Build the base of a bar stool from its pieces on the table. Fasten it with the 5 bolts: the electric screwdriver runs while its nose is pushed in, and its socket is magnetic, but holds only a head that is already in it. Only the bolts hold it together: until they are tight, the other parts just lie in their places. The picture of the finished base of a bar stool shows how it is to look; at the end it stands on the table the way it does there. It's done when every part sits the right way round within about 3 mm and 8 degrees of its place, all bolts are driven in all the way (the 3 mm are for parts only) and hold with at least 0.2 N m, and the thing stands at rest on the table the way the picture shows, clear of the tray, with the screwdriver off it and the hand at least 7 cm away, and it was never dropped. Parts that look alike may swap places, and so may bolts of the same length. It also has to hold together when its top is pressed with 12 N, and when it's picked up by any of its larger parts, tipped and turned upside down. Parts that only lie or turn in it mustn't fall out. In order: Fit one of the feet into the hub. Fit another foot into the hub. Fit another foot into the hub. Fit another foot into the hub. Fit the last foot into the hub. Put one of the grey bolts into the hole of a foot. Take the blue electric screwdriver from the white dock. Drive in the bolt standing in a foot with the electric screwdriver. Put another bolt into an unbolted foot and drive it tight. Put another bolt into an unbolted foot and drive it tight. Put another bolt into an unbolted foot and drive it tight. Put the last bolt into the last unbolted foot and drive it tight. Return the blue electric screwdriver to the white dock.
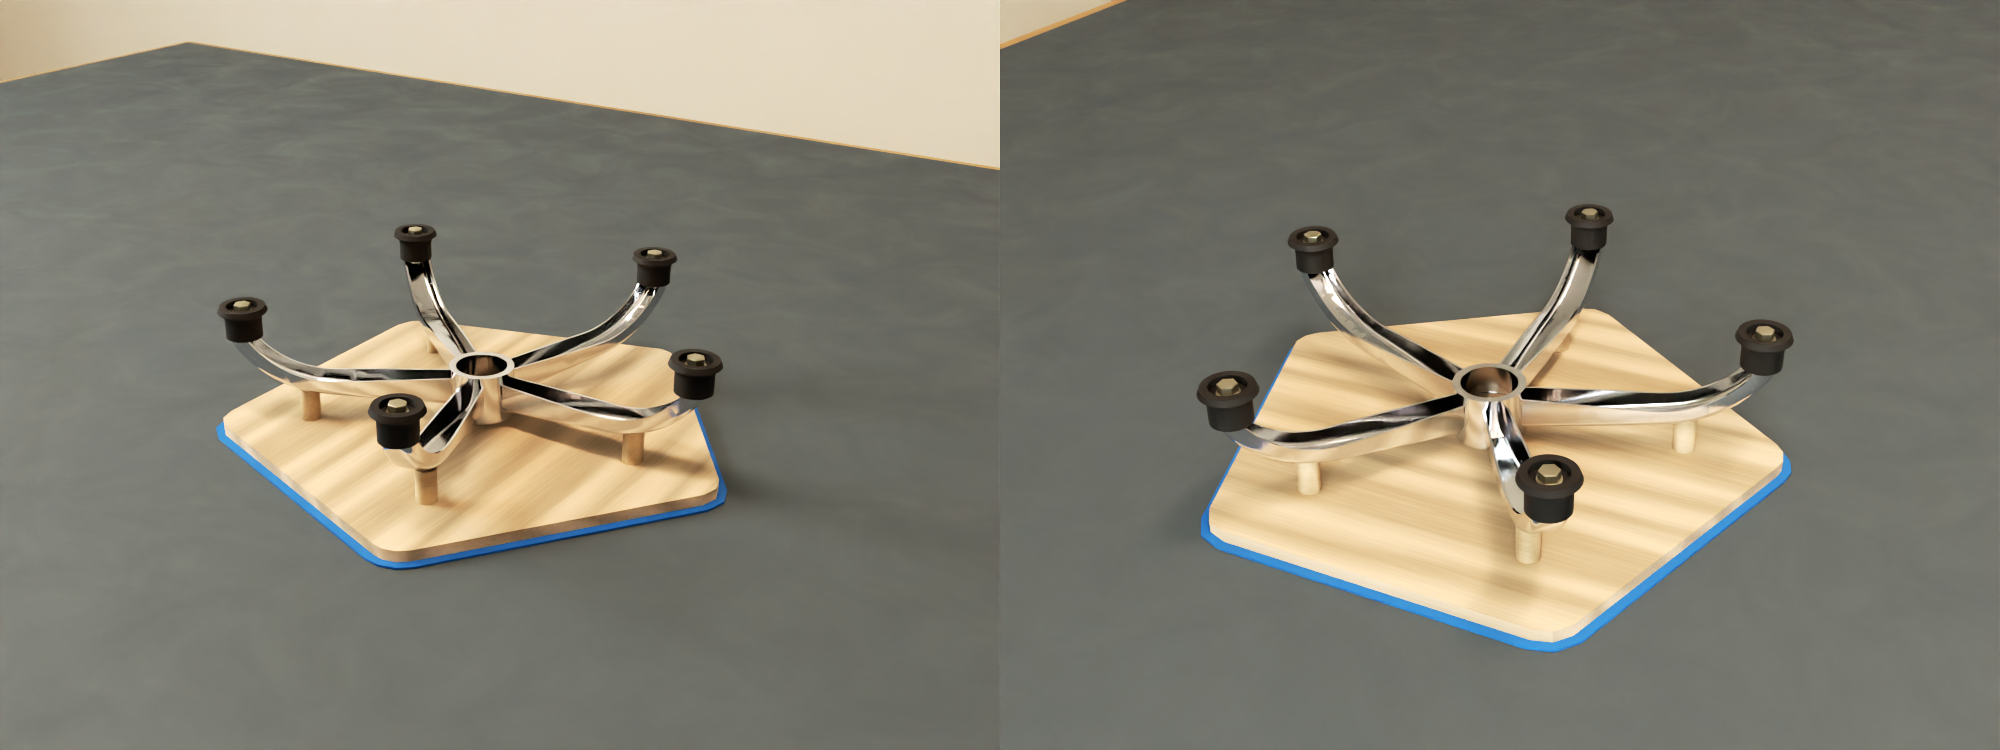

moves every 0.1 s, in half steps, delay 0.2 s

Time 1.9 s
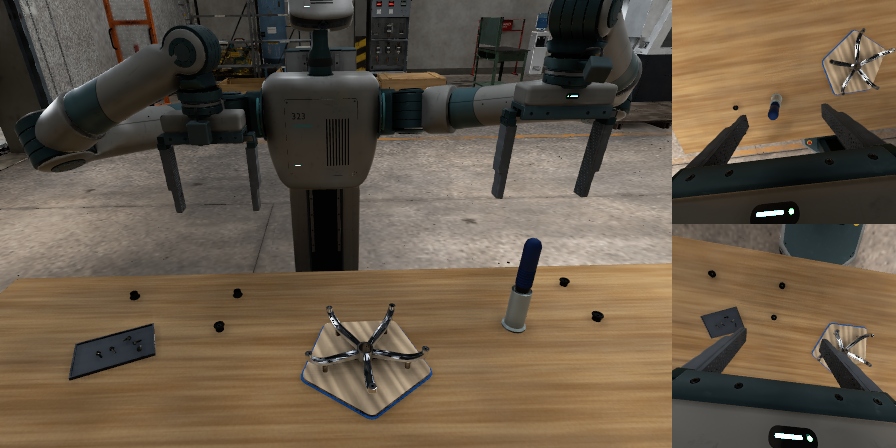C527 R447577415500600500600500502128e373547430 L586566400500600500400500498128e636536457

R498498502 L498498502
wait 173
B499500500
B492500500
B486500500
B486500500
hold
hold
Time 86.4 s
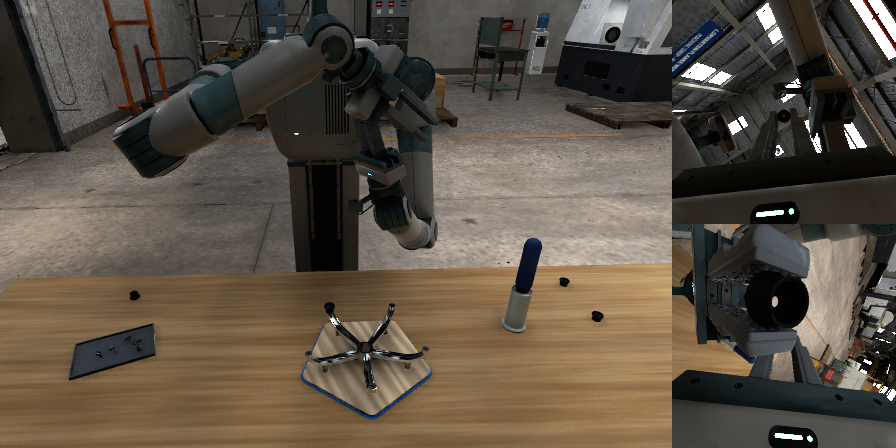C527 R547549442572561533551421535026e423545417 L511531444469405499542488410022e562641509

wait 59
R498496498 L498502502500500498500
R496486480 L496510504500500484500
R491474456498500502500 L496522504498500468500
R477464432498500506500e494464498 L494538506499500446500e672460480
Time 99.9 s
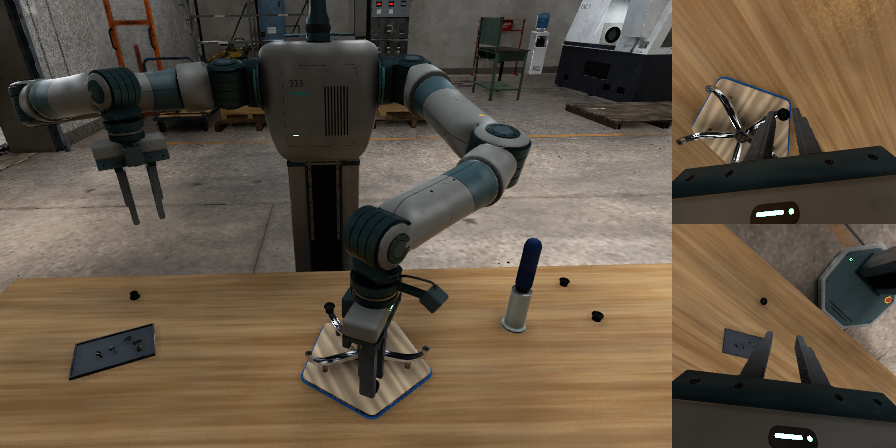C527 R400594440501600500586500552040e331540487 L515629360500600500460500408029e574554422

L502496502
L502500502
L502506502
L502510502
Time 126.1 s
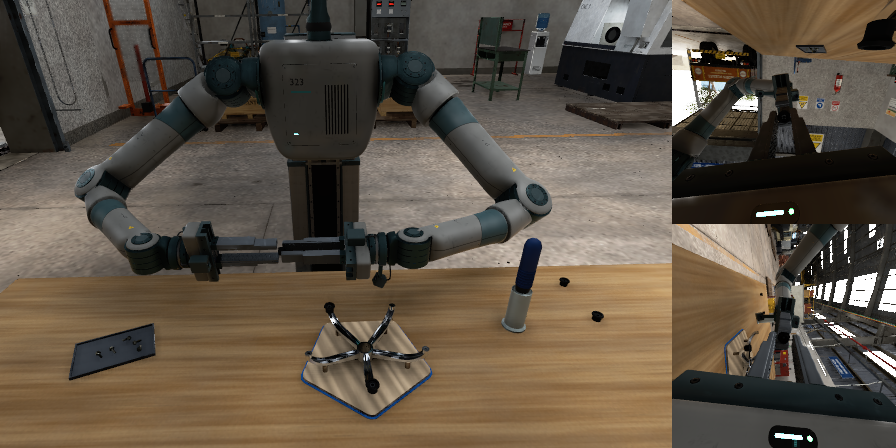C527 R468605424600501502501402479028e349595490 L473606424400500498502521402021e614601467

R464408468486482526500 L535420554484498530500
R498396466484480528503 L543396561479498542500
R534398474484478528500 L553380557473496552500
R570410489486480524495 L559368545471492560500e459594609
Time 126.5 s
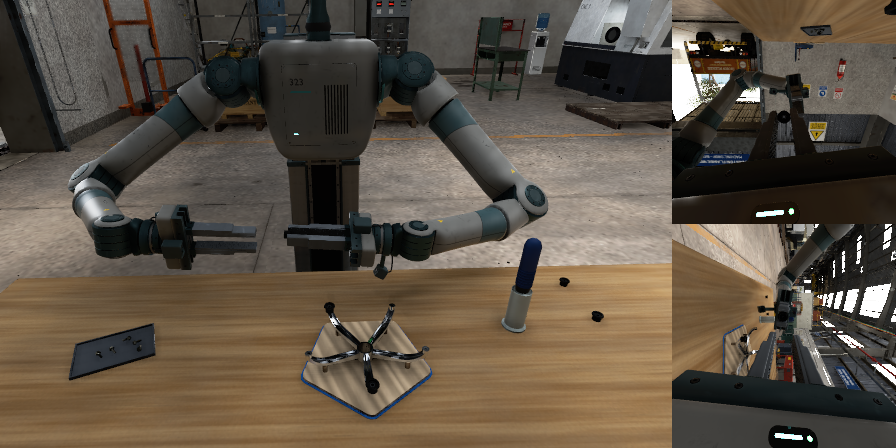C527 R461592419599513509514402487031e348589484 L477595432401486498500513401021e617607478

R598422501488484520500 L566362533469488566500
R612430507488486518500 L568358525467484570500
R616432507488488516500e565464391 L572358523467482572500
R614432507488488514500 L574360521469478574500
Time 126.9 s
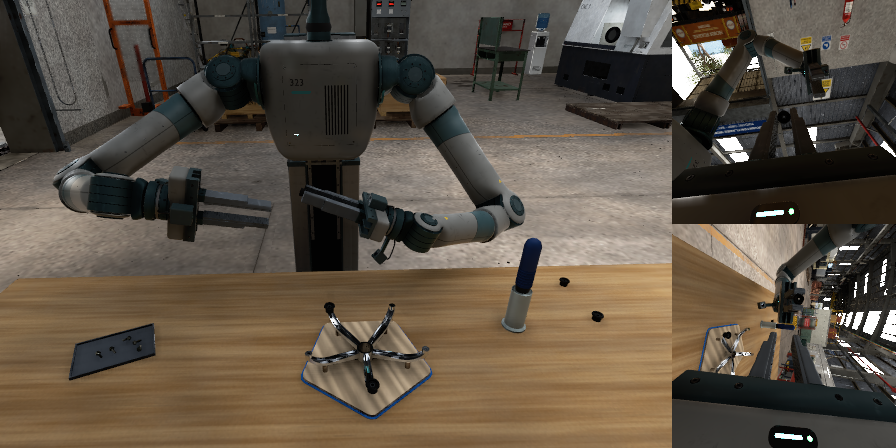C527 R474579418595526518527404496026e354583466 L487573438411454498504497400021e609621494

R614434509488488514500 L576364521473476572500e361580564
R616434511488486514500 L574372523477474570500
R616432513488486514500 L572380523479474566500
R616434513488486514500 L566394521483476560500e356544530
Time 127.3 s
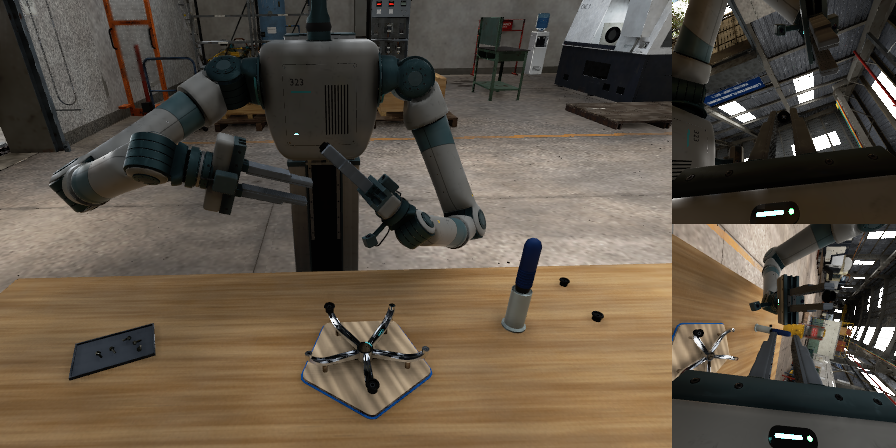C527 R493568419591535523535406505026e367575448 L498551441436424499520485403021e589635505

R616436515488488514500 L558410517487478552500
R618440515488488514500e611424413 L546430513492482540500
R620440517488486514500 L532448508494486530500
R620438515488486514500 L520466506496492518500
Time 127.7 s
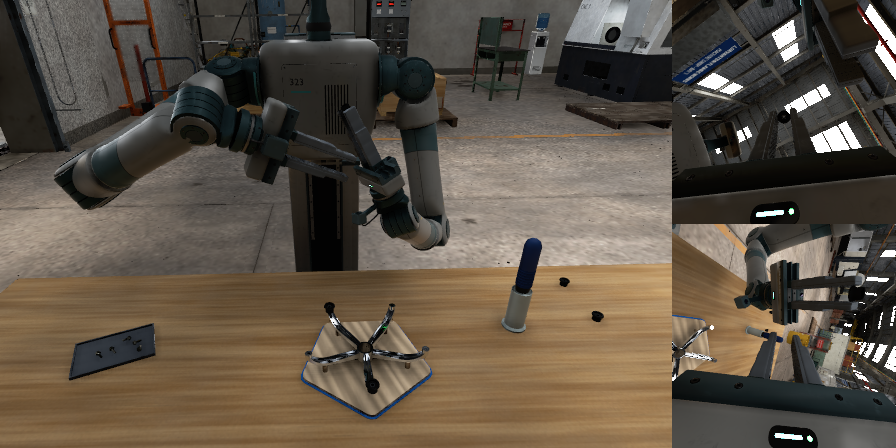C527 R512558421585544528542410514026e385565432 L508535444462408499537486408021e567641510

R622436514488486514500 L510482504498496510500
R618438511488486514500
R608440515488488512500 L502496504
R590454523488490510500
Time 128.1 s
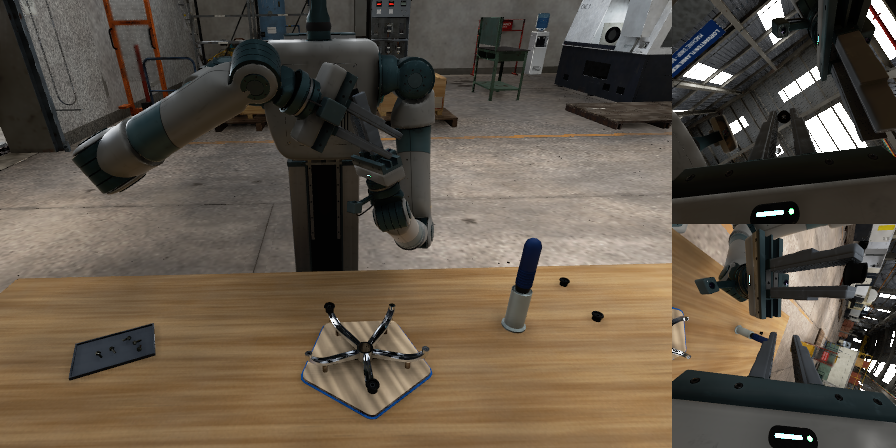C527 R535546423578554532548416525026e406551420 L510531444470405499542487410021e560642510

R570472537490492508500
R545496549492492506500
R525512558
R511524562496496502500e506502500
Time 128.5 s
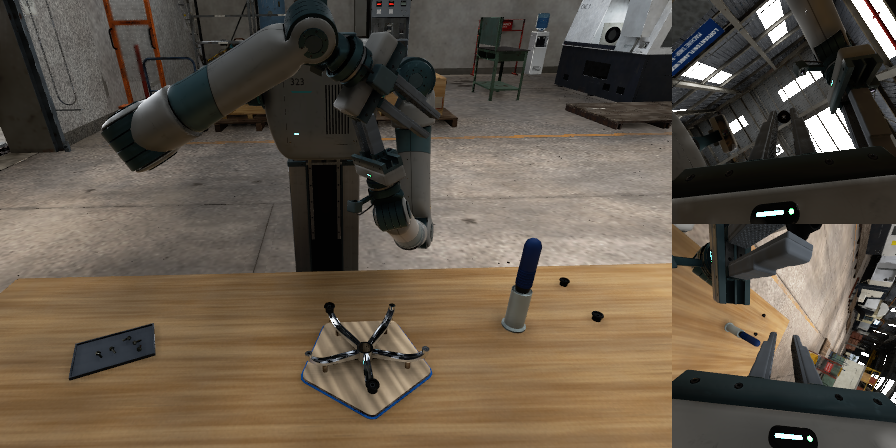C527 R546542429573559533550420532026e421541417 L511531444470405499542487410021e560642510

R505528562 Le502500496
R501526556498498502500
R501524546498498502500
R502514532
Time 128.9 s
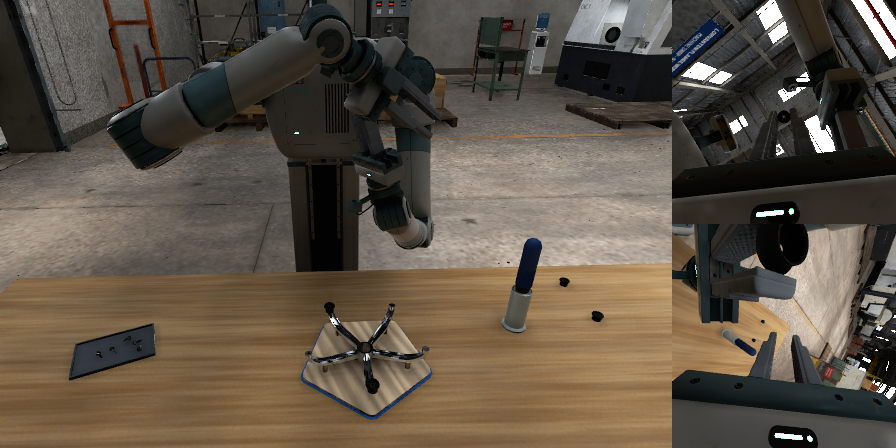C527 R547547438572560533551421534026e422542417 L511531444469405499542487410021e560641510

hold
hold
hold
hold
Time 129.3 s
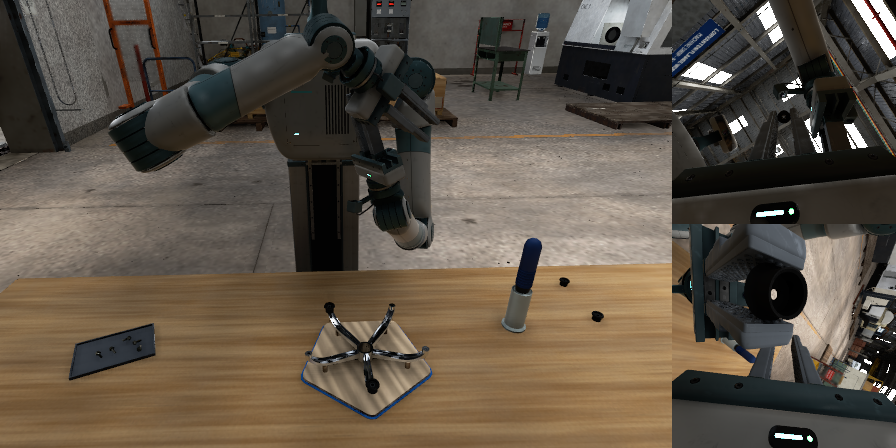C527 R547549442572561533551421535026e422543417 L511531444469405499542487410021e560642510

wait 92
R498490486 L498506502498498488500
R494480466500500502500 L494518502498494474500
R483468438500500506500 L494534502495490452500
R465462418498502510514 L494546504493486436500
R431470423496502514500 L496556504489484424500
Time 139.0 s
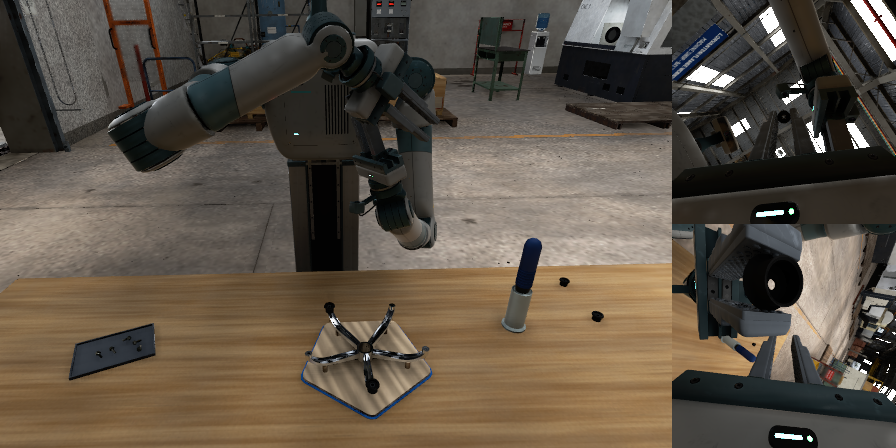C527 R547546437571562534551422535026e423541417 L510534444458409499542482411021e570640509

R397486445496504518500e432460509 L496564504487484418500e734396471
R370502470496504522500 L494570504485486414500
R358510486496506522500 L496572504483488414500
R354516492494506524500 L498574504483490414500
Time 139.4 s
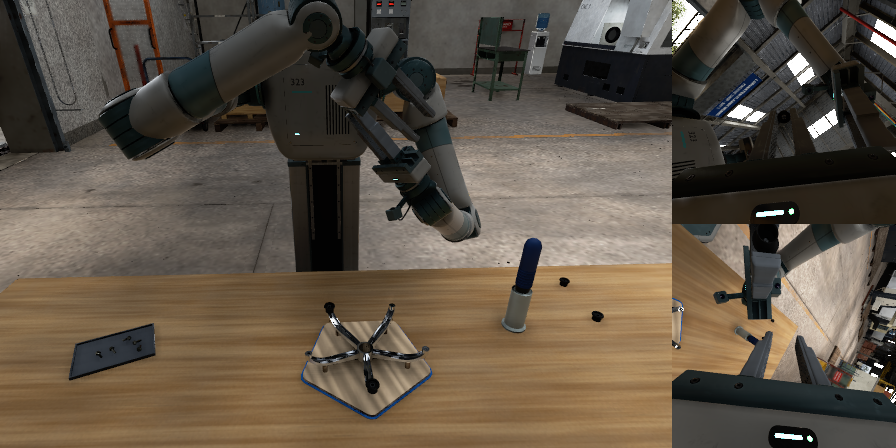C527 R536543426567567531558426535040e414535418 L510542444427431499538461416021e607626505

R354520496494504524500 L502576502481492414500
R354522494494504524500 L498580492481494414500e627322442
R356522494496504524500 L494584478479498414500e577358427
R358520494496506522500 L485586452481500418500e523404402
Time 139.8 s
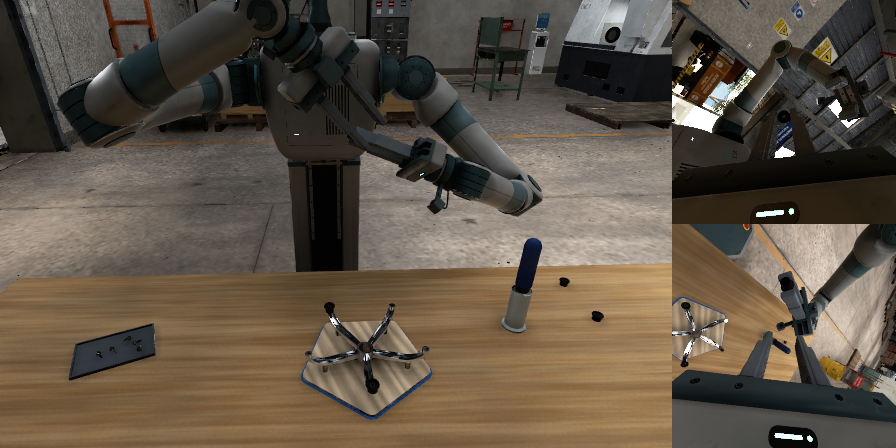C527 R512546424558577527568436535040e396532422 L510555444404474499518439423021e636597499

R360516496496506522500 L477586428483500424500
R362516498494506522500e413484545 L469586408483500428500
R364518498494504522500 L463588400483502430500e442452351
R362518498494504524500e419486551 L463588396485504430500
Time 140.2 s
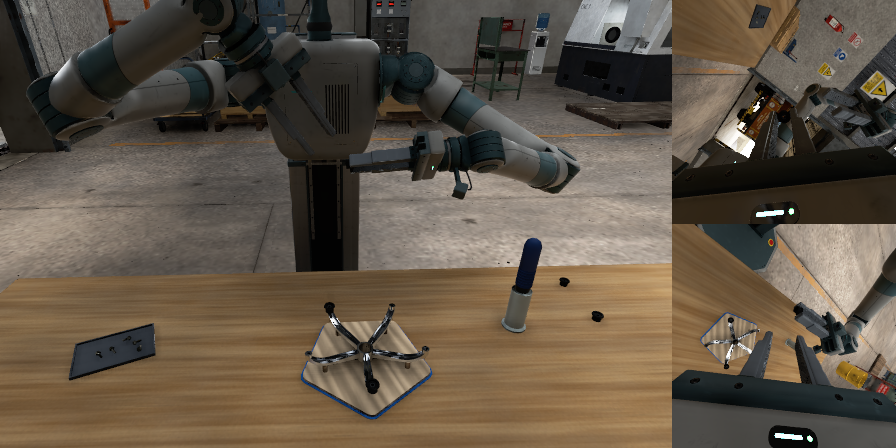C527 R489549423550584523576445534040e381530429 L507569436402518500487430430021e637583481

R358520498494506524500 L463590396485506430500
R354514498494506524500 L465586394485506430500
R354516500494506524500 L467584398487508430500
R356522494494506524500e427498563 L469584400487510430500
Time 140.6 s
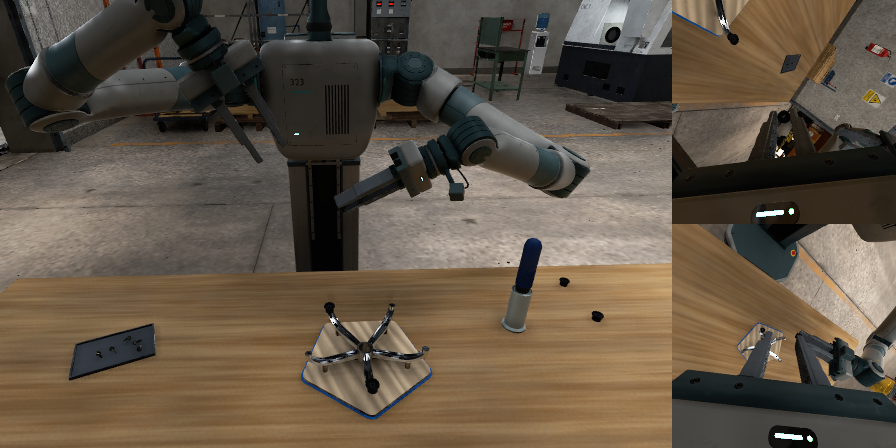C527 R464553422538591517585458534040e367529438 L501586417418558500455437437021e624577457

R358530488494508524500 L471580398489512430500
R366544478492508522500 L473580398489514432500
R376558466492508522500 L475578396491514432500
R389576457492506522500 L477578404493514436500
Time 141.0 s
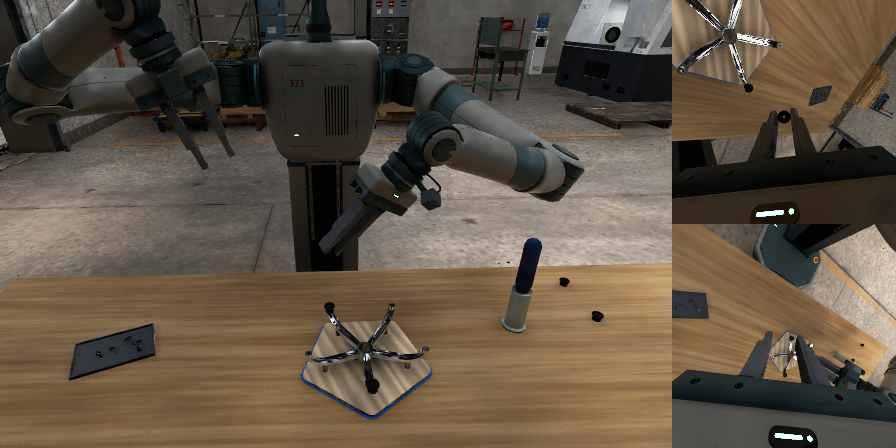C527 R443557420528595513590469532040e355529449 L496598401443582500432453443021e603568436

R399588449492506522500e472532530 L477574416495514440500
R407592443492506522500 L477572434495512450500
R413588443492506520500 L479570450497510458500
R417586445492506520500 L482570468496508468500
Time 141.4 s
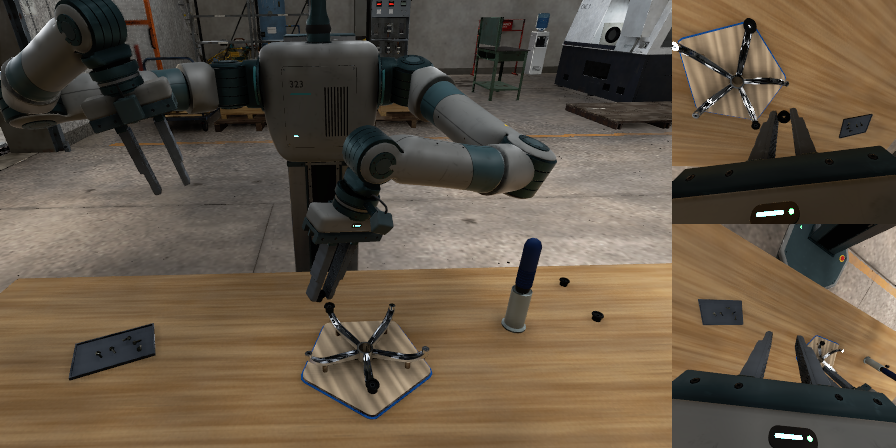C527 R424570413517598508594481529040e349534456 L492611385476597501416480450021e579559424

R421582447492506518500 L484568482498508476500
R429574451492506518500 L488558492498506482500
R438566459492506514500 L490546496500504486500
R454550469492504512500 L494528498
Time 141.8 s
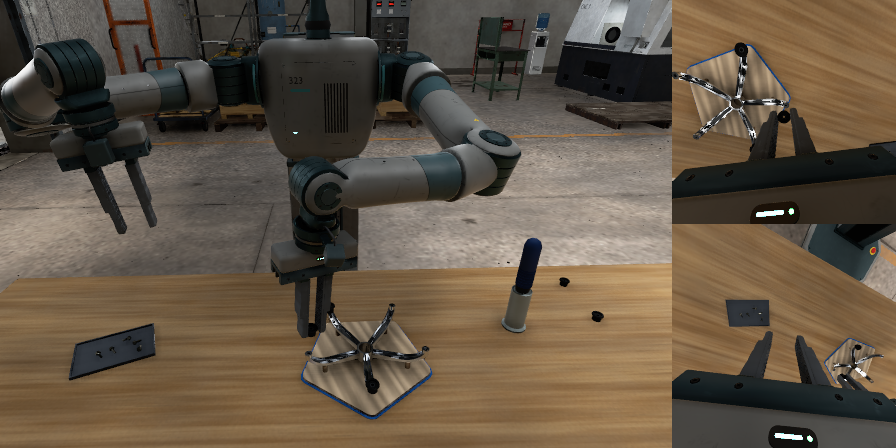C527 R408586402506600503596493526040e347539459 L489623379496600500411497455021e565559422

R466536478 L498514500500502496500
R480520486496502506500
hold
hold
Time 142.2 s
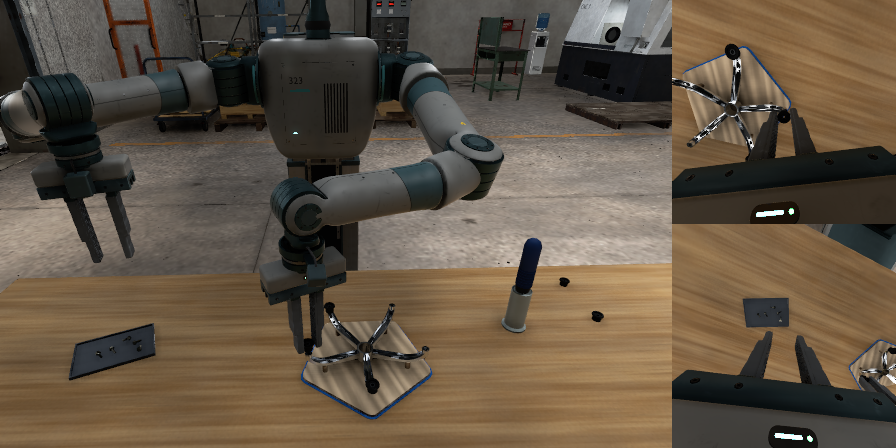C527 R402593398501600501597498525040e346542460 L488627378500600501410500456021e562560421

hold
R502498502
hold
hold
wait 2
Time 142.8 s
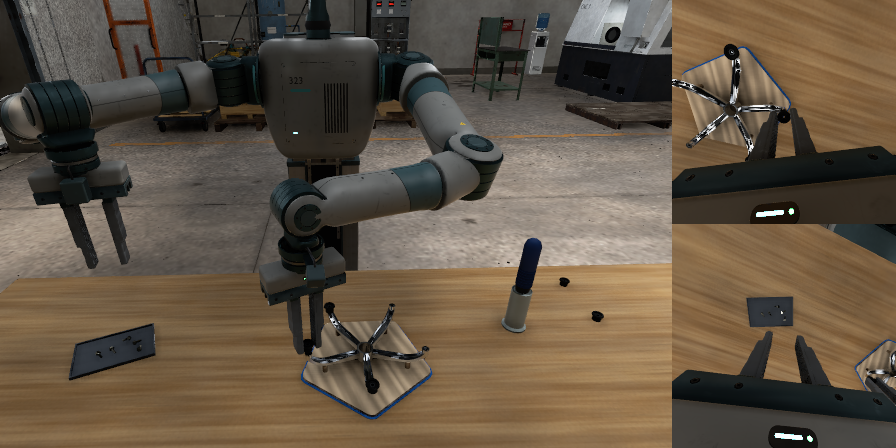C527 R401594397500600500597500524040e346542460 L488627378500600500410500456021e562560421

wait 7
L502502502
L502506502
L502508502
L502506502
L502504500
L502506500
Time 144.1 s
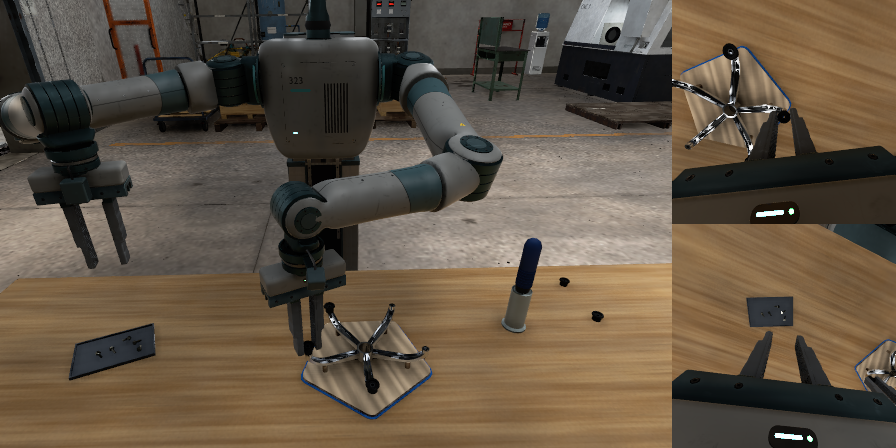C527 R401594397500600500597500524040e346542460 L488629378500600501410500456021e562560422

L502506500
L502508500
hold
hold
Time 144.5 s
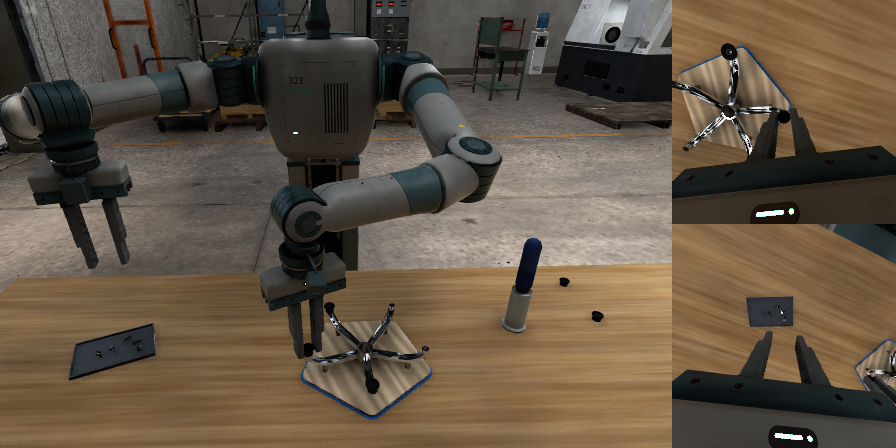C527 R401594397500600500597500524040e346542460 L488630378500600501410500456021e561561422

hold
L502498502
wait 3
L502500502
L502504502500500500515
L502504502500500500508
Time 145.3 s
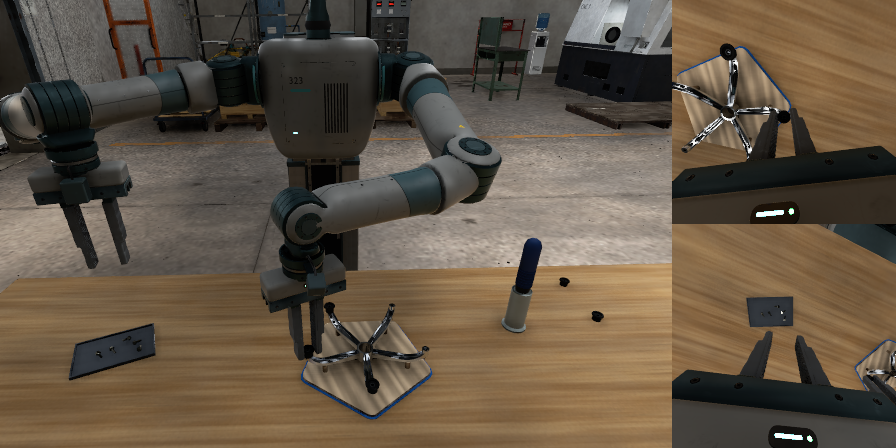C527 R401594397500600500597500524040e346542460 L488630378500600500410500456021e561561422

hold
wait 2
L502490504
L502484504
L502478504
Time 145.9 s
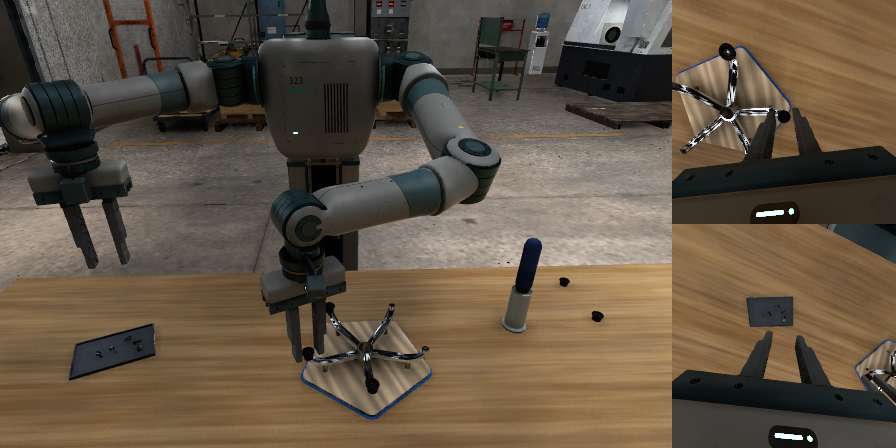C527 R401594397500600500597500524040e346542460 L488631378500600501410500456029e561561422

L502478504
hold
L502490504500500500479
L502498502
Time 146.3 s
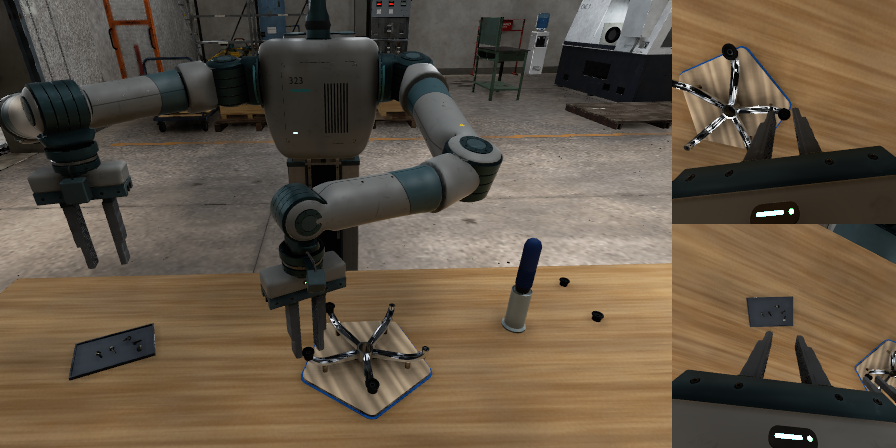C527 R401594397500600500597500524040e346542460 L488628378500600500410500456029e562560421

hold
L502506502
L500510502
L500512502
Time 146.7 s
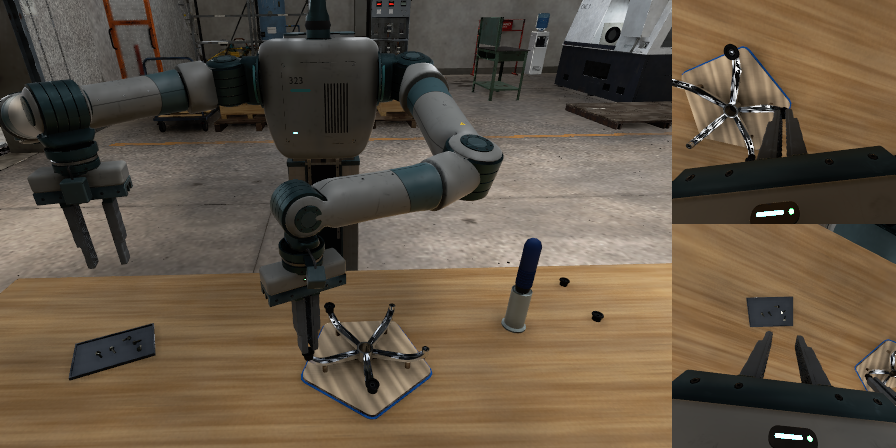C527 R401594397500600500597500524040e346542460 L488628378500600501410500456007e562560421

L502512502
L502508502
L502506500
L502506500
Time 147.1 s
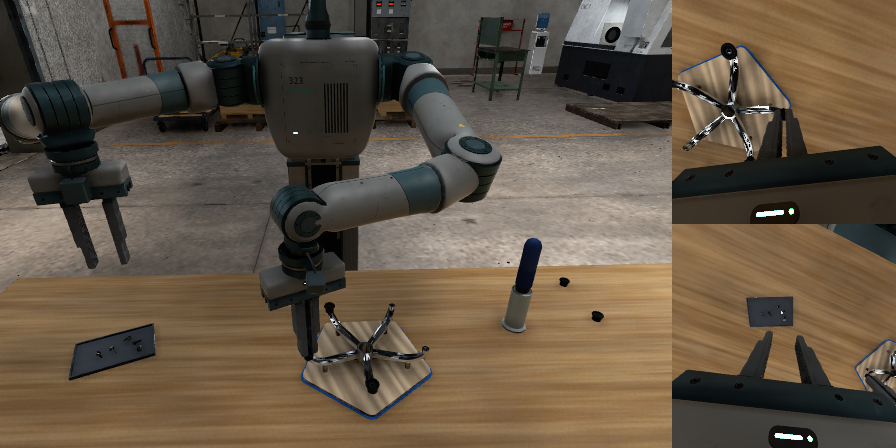C527 R401594397500600500597500524040e346542460 L488630378500600501410500456007e561561422

hold
hold
hold
hold
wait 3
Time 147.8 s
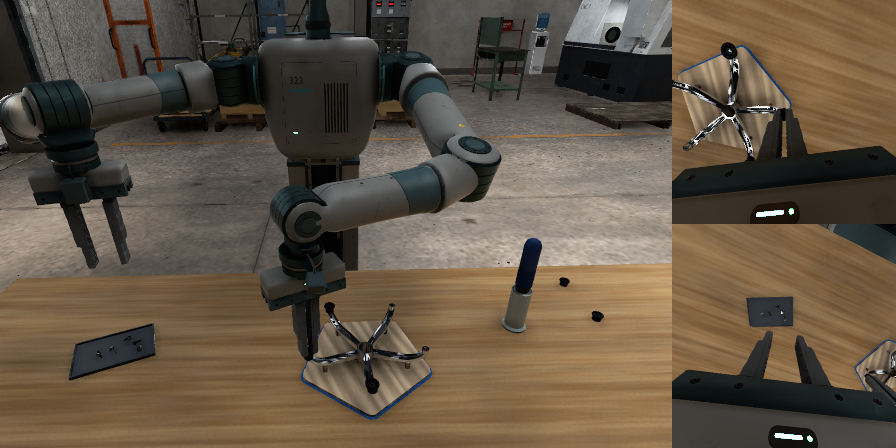C527 R401594397500600500597500524040e346542460 L488630378500600501410500456007e561561422

hold
hold
hold
hold
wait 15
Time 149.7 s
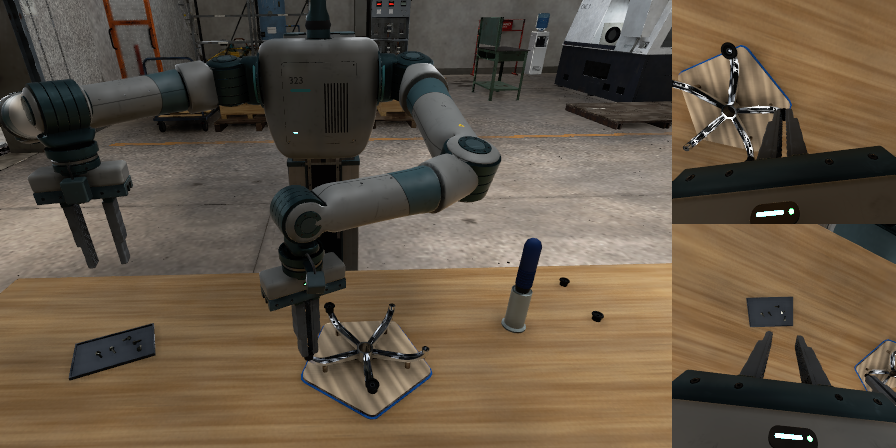C527 R401594397500600500597500524040e346542460 L488630378500600501410500456007e561561422

hold
hold
hold
hold
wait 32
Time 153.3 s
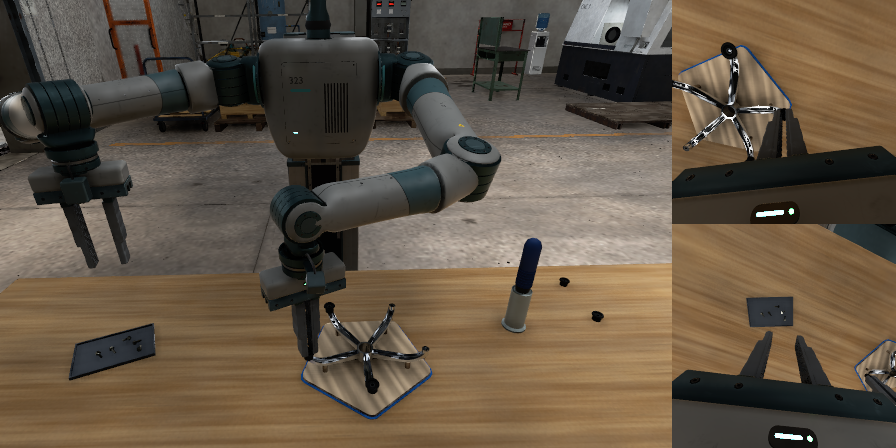C527 R401594397500600500597500524040e346542460 L488630378500600501410500456007e561561422

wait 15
L516496502
L536486506
L566472513
L592458517
L614458519
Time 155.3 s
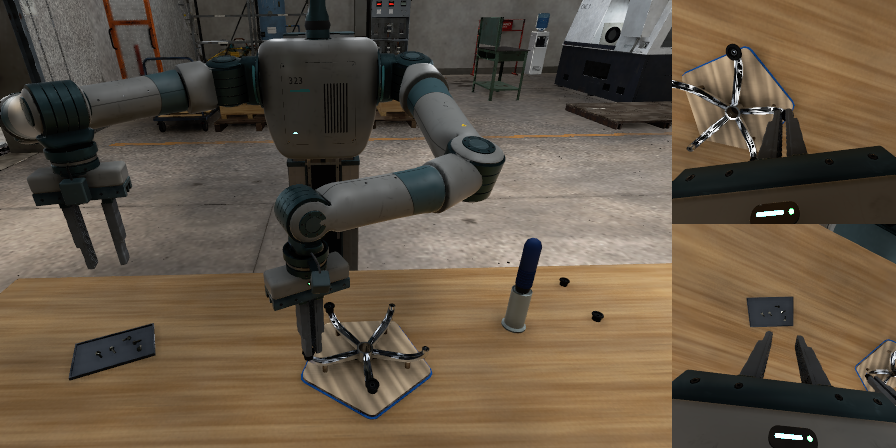C527 R401594397500600500597500524040e346542460 L492628378500600501410500456007e566560422

L626468518
L634482514
L638492508
L642496506
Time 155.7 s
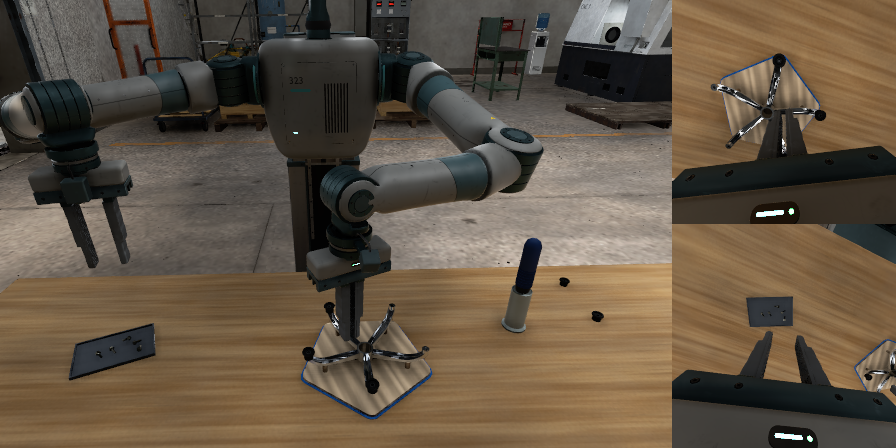C527 R401594397500600500597500524040e346542460 L512623381500600500410500456007e585557426

L644498508
L642498508
L640498506
L640500502
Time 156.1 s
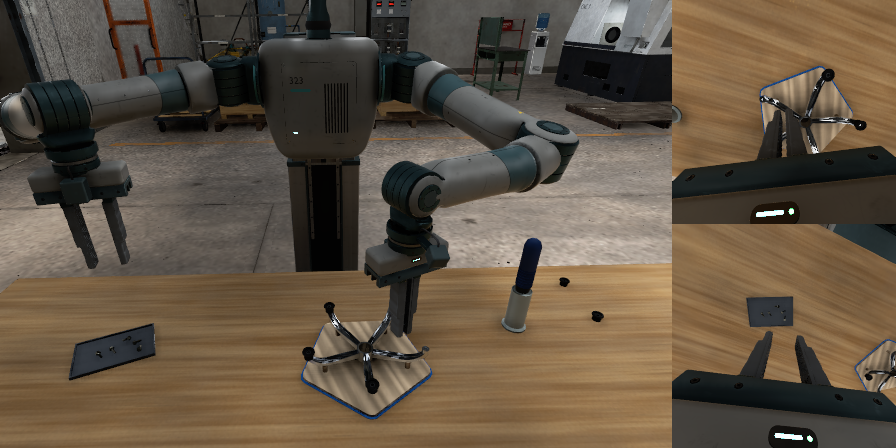C527 R401594397500600500597500524040e346542460 L538622382499600500410500456007e603556434

L640500502
L638500504
L638498508
L638500508
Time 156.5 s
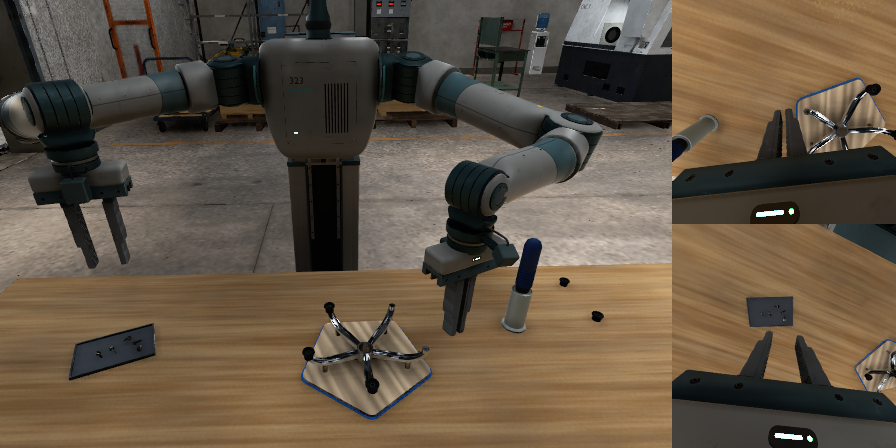C527 R401594397500600500597500524040e346542460 L558623382500600500410500456007e618554443

L638502508
L638502506
L638500508500500500533
L634498520
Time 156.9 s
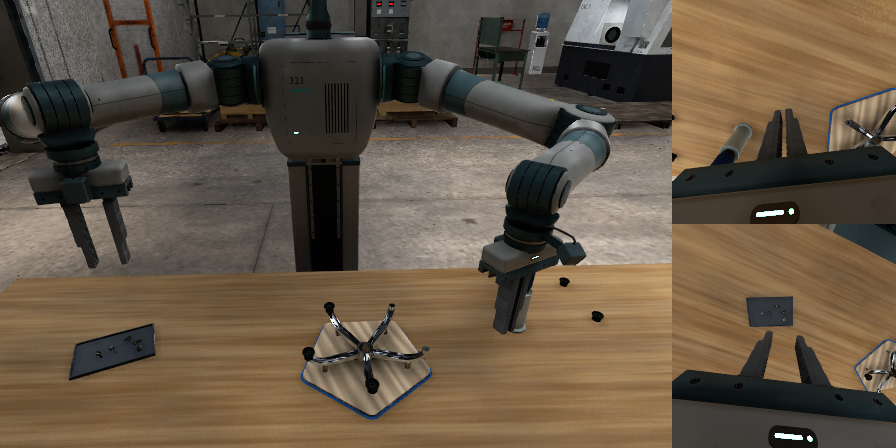C527 R401594397500600500597500524040e346542460 L581623383499600500410500456007e629553453

L630498534
L623500552
L621500567
L617500577
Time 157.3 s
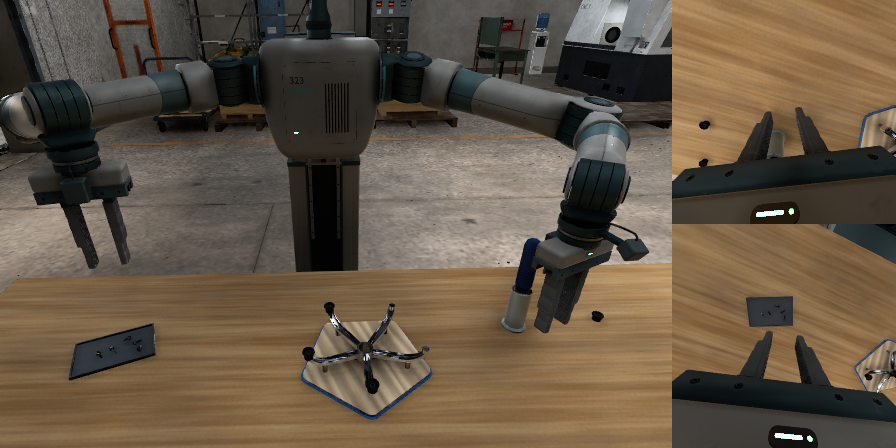C527 R401594397500600500597500524040e346542460 L602623387499600500410499456040e639551465

L615500581
L613500581
L611500581
L603502573
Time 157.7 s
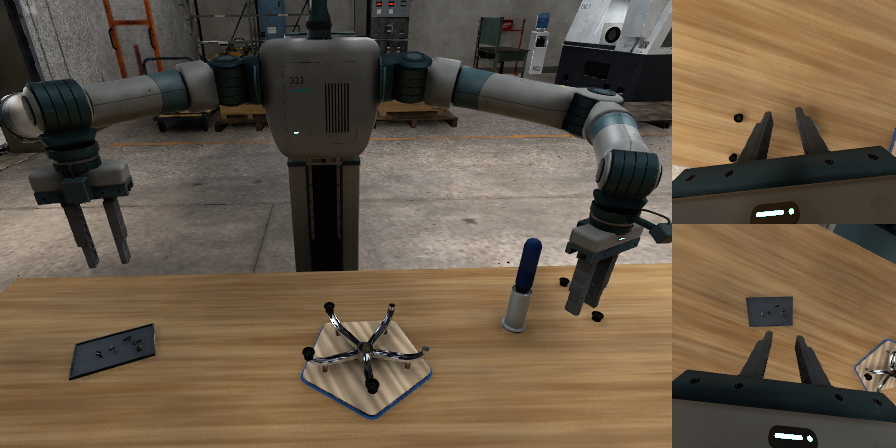C527 R401594397500600500597500524040e346542460 L622624400499600500410500456040e649548481

L591512565
L571528551
L550544537
L530556522
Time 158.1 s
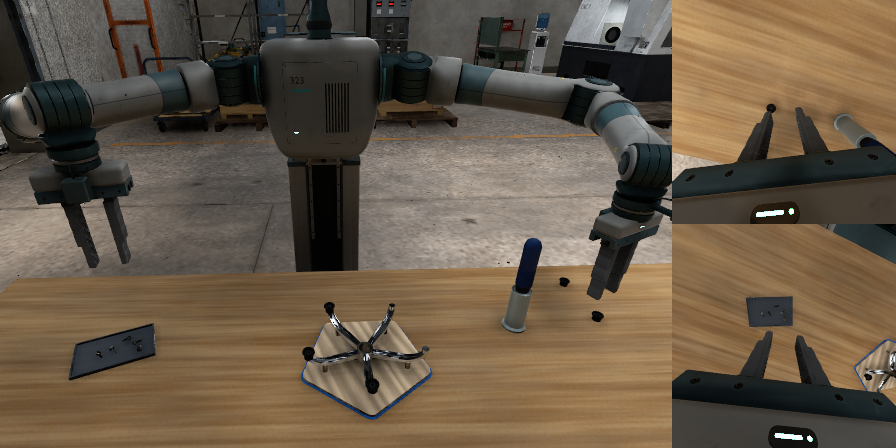C527 R401594397500600500597500524040e346542460 L639626412499600500410499456040e654546494

L514560512
L504554506
L498544504
L496528502
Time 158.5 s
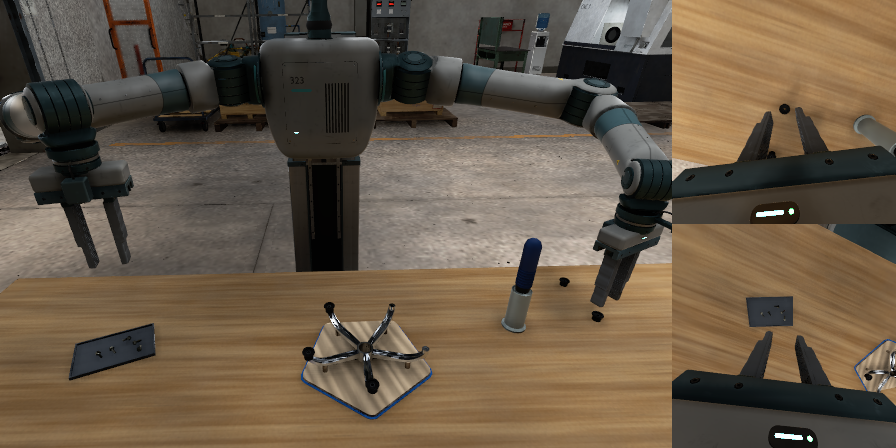C527 R401594397500600500597500524040e346542460 L642636414499600501410500456040e654548496

hold
hold
hold
hold
